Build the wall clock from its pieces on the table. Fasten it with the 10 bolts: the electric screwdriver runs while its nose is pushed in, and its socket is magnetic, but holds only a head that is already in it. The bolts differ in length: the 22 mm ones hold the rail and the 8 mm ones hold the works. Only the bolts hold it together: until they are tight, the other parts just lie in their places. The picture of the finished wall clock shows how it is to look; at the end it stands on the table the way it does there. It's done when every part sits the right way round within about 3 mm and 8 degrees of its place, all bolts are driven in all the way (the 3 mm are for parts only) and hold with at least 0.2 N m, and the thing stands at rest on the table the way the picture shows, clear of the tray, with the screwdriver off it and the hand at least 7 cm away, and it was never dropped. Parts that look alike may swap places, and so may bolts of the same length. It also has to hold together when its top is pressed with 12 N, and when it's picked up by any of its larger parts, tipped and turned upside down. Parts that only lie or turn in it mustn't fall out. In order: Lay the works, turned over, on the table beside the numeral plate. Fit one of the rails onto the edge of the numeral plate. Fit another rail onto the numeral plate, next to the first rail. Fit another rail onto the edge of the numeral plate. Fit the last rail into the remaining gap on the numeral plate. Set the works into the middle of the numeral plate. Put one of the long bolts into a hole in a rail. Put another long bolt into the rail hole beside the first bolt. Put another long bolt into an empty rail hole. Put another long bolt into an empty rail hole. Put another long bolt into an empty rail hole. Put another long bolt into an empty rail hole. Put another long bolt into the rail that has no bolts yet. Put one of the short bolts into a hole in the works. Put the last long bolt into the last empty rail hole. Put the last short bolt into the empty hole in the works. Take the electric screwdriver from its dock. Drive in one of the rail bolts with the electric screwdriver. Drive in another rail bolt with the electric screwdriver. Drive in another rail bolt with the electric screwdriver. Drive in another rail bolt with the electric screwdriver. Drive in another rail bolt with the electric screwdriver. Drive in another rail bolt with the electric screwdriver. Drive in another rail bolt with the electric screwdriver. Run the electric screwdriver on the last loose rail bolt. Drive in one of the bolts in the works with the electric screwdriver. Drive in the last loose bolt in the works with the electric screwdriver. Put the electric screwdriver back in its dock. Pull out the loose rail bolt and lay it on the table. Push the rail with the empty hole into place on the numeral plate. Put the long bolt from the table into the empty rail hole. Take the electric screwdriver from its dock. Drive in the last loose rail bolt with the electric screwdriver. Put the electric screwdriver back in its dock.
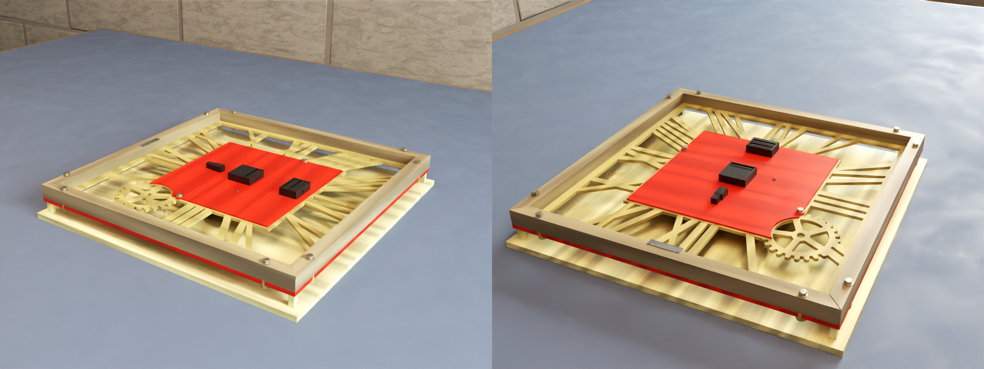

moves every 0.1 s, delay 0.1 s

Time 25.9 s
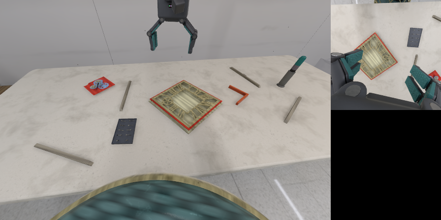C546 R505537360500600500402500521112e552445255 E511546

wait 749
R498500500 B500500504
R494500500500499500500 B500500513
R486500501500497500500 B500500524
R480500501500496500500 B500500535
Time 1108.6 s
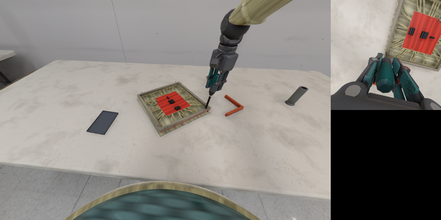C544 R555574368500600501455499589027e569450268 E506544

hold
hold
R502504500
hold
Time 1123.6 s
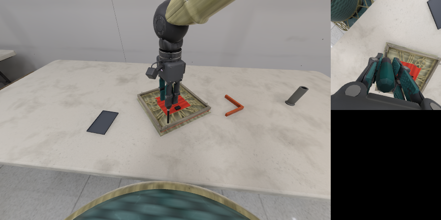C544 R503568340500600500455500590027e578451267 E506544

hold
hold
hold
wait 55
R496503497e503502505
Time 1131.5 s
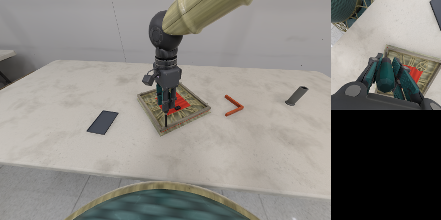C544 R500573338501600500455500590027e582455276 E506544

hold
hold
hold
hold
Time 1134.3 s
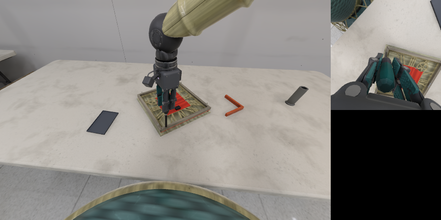C544 R500574338500600500455500590027e582455276 E506544

R499504501
hold
hold
R500503500
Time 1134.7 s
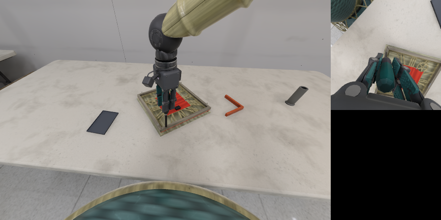C544 R500574338501600500455501590027e582455276 E506544

hold
hold
R499504500
hold
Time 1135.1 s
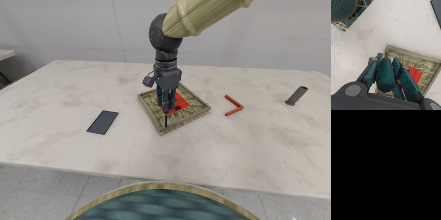C544 R500574338500600500455500590027e582455276 E506544

hold
hold
hold
hold
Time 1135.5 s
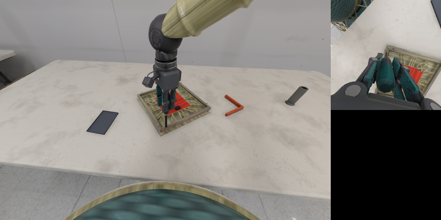C544 R500574338501600500455500590027e582455276 E506544

hold
hold
R500504500
hold
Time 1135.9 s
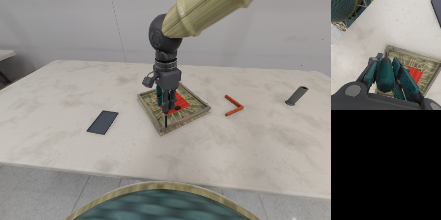C544 R500574338501600500455500590027e582455276 E506544

hold
hold
hold
hold
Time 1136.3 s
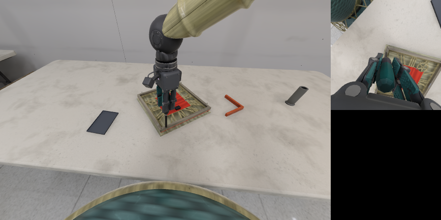C544 R500575338500600500455500590027e582455276 E506544

hold
hold
R499504501
hold
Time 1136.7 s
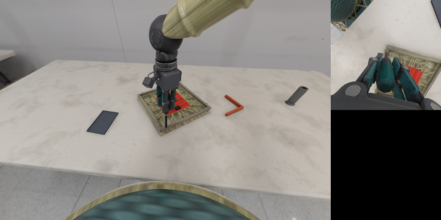C544 R500575338500600500455500590027e582455276 E506544

hold
hold
hold
hold
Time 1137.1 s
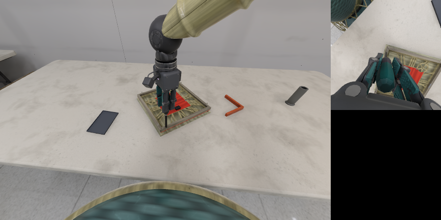C544 R500575338500600500455500589027e582455277 E506544

hold
R500504500
hold
hold
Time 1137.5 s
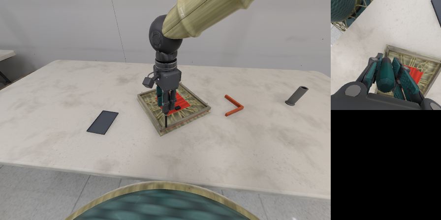C544 R500575338500600500455500590027e582455276 E506544

hold
hold
hold
hold
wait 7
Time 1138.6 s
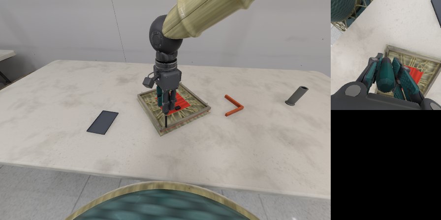C544 R500575338500600500455500590027e582455276 E506544

hold
hold
Re387463426
hold
hold
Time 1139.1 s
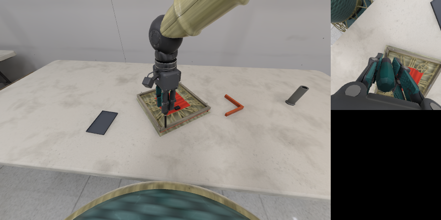C544 R499575338498600499455500589027e563448264 E506544

hold
hold
hold
hold
